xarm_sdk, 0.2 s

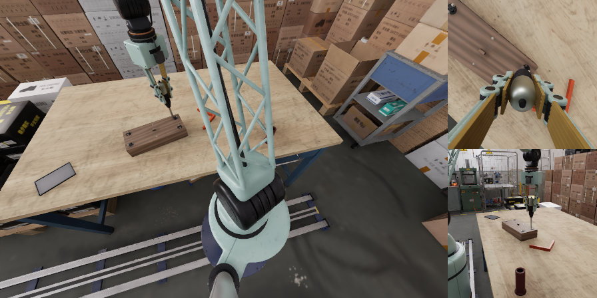R 584 -248 217, 1 0 -100, 0 -100 0, 35. Base. Camera 16 148 668, 29 -49 -82, -86 -51 0
arm.set_servo_cartesian([584.0, -248.3, 216.8, 179.9, -0.4, 0.1])
arm.set_gripper_position(169)
base.move(0.0, 0.0, 0.0)

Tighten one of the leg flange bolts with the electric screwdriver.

arm.set_servo_cartesian([583.4, -248.5, 214.5, 179.7, -0.3, 0.1])
arm.set_gripper_position(112)
base.move(0.1, 0.0, 0.0)
